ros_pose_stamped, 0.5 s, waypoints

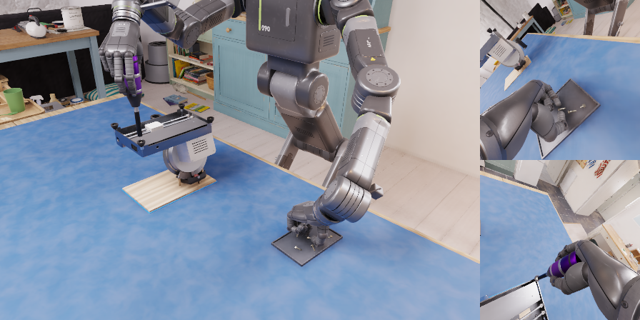R 636 70 340, 0 3 -100, 76 65 2, 28, tips 17 27 124, 24 70 125, 6 70 125, -10 43 56, -22 42 51. L 433 438 3, -1 -4 -100, 29 96 -4, 4, tips 18 -33 106, 18 -60 108, 7 -44 74, -10 -40 66, -22 -39 59. Base. Camera 1058 834 621, -62 -62 -49, -71 70 0
right_pose: {position: {x: 0.6360, y: 0.0696, z: 0.3402}, orientation: {x: -0.418, y: -0.908, z: -0.012, w: 0.004}}
right_gripper: {position: 0.0284}
right_thumb: {thumb_x: 0.0172, thumb_y: 0.0266, thumb_z: 0.1244}
right_index: {index_x: 0.0235, index_y: 0.0703, index_z: 0.1247}
right_middle: {middle_x: 0.0058, middle_y: 0.0698, middle_z: 0.1246}
right_ring: {ring_x: -0.0103, ring_y: 0.0430, ring_z: 0.0559}
right_little: {little_x: -0.0217, little_y: 0.0422, little_z: 0.0512}
left_pose: {position: {x: 0.4330, y: 0.4379, z: 0.0029}, orientation: {x: -0.147, y: -0.989, z: 0.019, w: 0.004}}
left_gripper: {position: 0.0037}
left_thumb: {thumb_x: 0.0176, thumb_y: -0.0333, thumb_z: 0.1065}
left_index: {index_x: 0.0180, index_y: -0.0605, index_z: 0.1082}
left_middle: {middle_x: 0.0066, middle_y: -0.0436, middle_z: 0.0741}
left_ring: {ring_x: -0.0099, ring_y: -0.0400, ring_z: 0.0660}
left_little: {little_x: -0.0215, little_y: -0.0389, little_z: 0.0594}
base: {forward: 0.0000, left: 0.0000, turn_left: 0.000}

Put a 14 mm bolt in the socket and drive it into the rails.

right_pose: {position: {x: 0.6356, y: 0.0694, z: 0.3415}, orientation: {x: -0.419, y: -0.908, z: -0.012, w: 0.004}}
right_gripper: {position: 0.0135}
right_thumb: {thumb_x: 0.0192, thumb_y: 0.0596, thumb_z: 0.1114}
right_index: {index_x: 0.0210, index_y: 0.0544, index_z: 0.1201}
right_middle: {middle_x: 0.0064, middle_y: 0.0547, middle_z: 0.1186}
right_ring: {ring_x: -0.0108, ring_y: 0.0433, ring_z: 0.0563}
right_little: {little_x: -0.0213, little_y: 0.0422, little_z: 0.0513}
left_pose: {position: {x: 0.4325, y: 0.4379, z: -0.0040}, orientation: {x: -0.148, y: -0.989, z: 0.018, w: 0.004}}
left_gripper: {position: 0.0031}
left_thumb: {thumb_x: 0.0176, thumb_y: -0.0335, thumb_z: 0.1069}
left_index: {index_x: 0.0180, index_y: -0.0603, index_z: 0.1081}
left_middle: {middle_x: 0.0066, middle_y: -0.0437, middle_z: 0.0742}
left_ring: {ring_x: -0.0099, ring_y: -0.0399, ring_z: 0.0661}
left_little: {little_x: -0.0211, little_y: -0.0397, little_z: 0.0589}
base: {forward: 0.0000, left: -0.0002, turn_left: 0.000}
